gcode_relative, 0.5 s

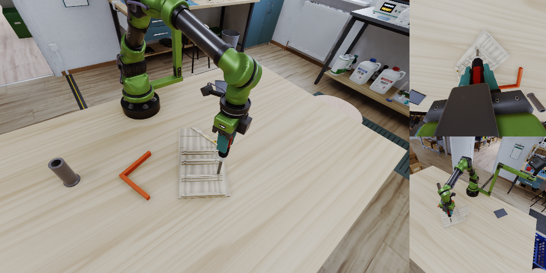R 486 67 186, 0 1 -100, 34 -94 -1, 28. Camera 703 -203 584, -50 44 -74, 59 80 8

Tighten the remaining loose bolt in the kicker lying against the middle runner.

G91 G1 X-0.7 Y0.7 Z-2.7 A0.0 B0.0 C0.0 S0.0
